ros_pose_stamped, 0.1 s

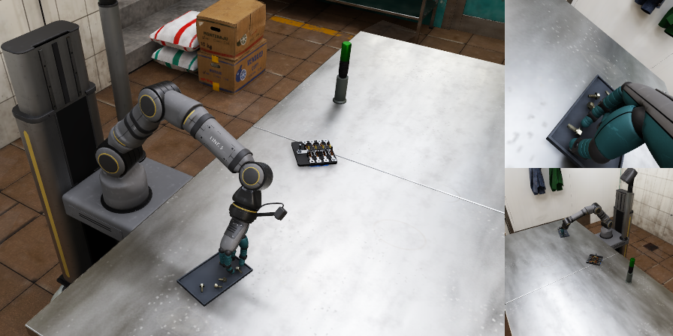R 534 -133 16, 13 0 -99, -20 -98 -3, 10, tips 13 23 104, 13 55 105, 6 37 62. Base. Camera 998 -835 949, -41 68 -61, 85 52 1
pose: {position: {x: 0.5340, y: -0.1332, z: 0.0157}, orientation: {x: -0.993, y: 0.103, z: -0.062, w: 0.008}}
gripper: {position: 0.0098}
thumb: {thumb_x: 0.0127, thumb_y: 0.0234, thumb_z: 0.1043}
index: {index_x: 0.0127, index_y: 0.0548, index_z: 0.1054}
middle: {middle_x: 0.0056, middle_y: 0.0368, middle_z: 0.0623}
base: {forward: 0.0000, left: 0.0000, turn_left: 0.000}

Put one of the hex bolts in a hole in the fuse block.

pose: {position: {x: 0.5340, y: -0.1329, z: 0.0154}, orientation: {x: -0.993, y: 0.102, z: -0.062, w: 0.009}}
gripper: {position: 0.0067}
thumb: {thumb_x: 0.0127, thumb_y: 0.0269, thumb_z: 0.1043}
index: {index_x: 0.0128, index_y: 0.0517, index_z: 0.1054}
